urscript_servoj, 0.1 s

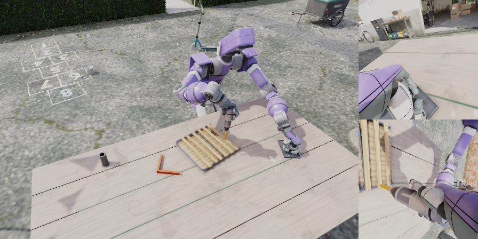R joints 117 52 -50 75 104 -90 -119, 628 -280 287, 75 15 -65, -48 80 -37, 0, tips 69 93 79, 21 49 93, 5 42 78, -13 45 54. L joints 101 4 -58 43 20 -67 85, 764 70 21, 20 -23 -95, -76 -65 0, 4, tips 17 -33 106, 18 -61 108, 6 -43 74, -10 -40 66. Torso joints 313. Base. Camera 1320 -912 1063, -70 31 -64, 42 91 -1
servoj([2.0487, 0.9162, -0.8647, 1.3073, 1.8160, -1.5730, -2.0811]) # right
rq_move(255) # right
set_thumb([0.069, 0.093, 0.079]) # right
set_index([0.021, 0.049, 0.093]) # right
set_middle([0.005, 0.042, 0.078]) # right
set_ring([-0.013, 0.045, 0.054]) # right
servoj([1.7588, 0.0725, -1.0091, 0.7584, 0.3412, -1.1773, 1.4831]) # left
rq_move(243) # left
set_thumb([0.017, -0.033, 0.106]) # left
set_index([0.018, -0.061, 0.108]) # left
set_middle([0.006, -0.043, 0.074]) # left
set_ring([-0.010, -0.040, 0.066]) # left
set_torso([0.313])
set_base([0.000, 0.000, 0.0000])

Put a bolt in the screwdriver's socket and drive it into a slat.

servoj([2.0537, 0.9139, -0.8661, 1.3039, 1.8165, -1.5803, -2.0774]) # right
set_thumb([0.065, 0.095, 0.081]) # right
set_index([0.021, 0.045, 0.087]) # right
set_middle([0.005, 0.043, 0.072]) # right
set_ring([-0.013, 0.046, 0.052]) # right
servoj([1.7645, 0.0399, -1.0072, 0.6664, 0.3553, -1.0936, 1.4276]) # left
rq_move(242) # left
set_middle([0.006, -0.044, 0.074]) # left
